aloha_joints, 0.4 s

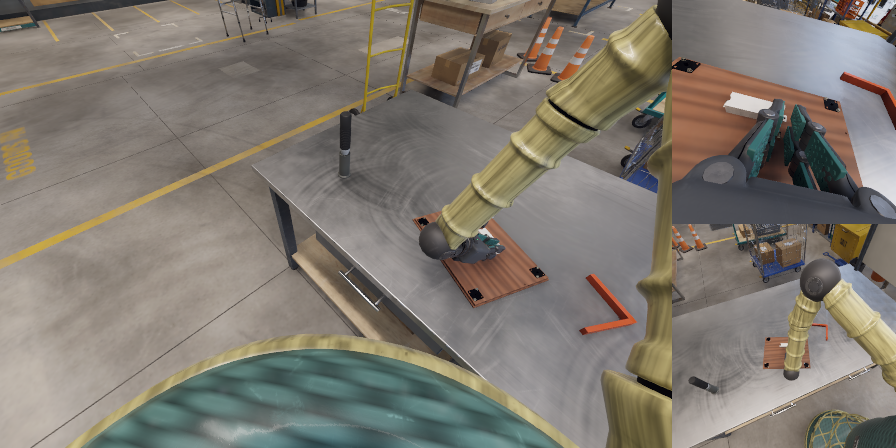R joints 123 9 16 127 66 78 -6, 627 -323 43, 40 -77 -50, -89 -46 0, 12. Torso joints 578. Camera 126 14 662, 63 12 -77, 19 -98 0
[2.146, 0.161, 0.273, 2.213, 1.145, 1.354, -0.105, 0.11, 0.578]

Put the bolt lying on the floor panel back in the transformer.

[2.145, 0.161, 0.272, 2.213, 1.145, 1.354, -0.105, 0.00, 0.578]
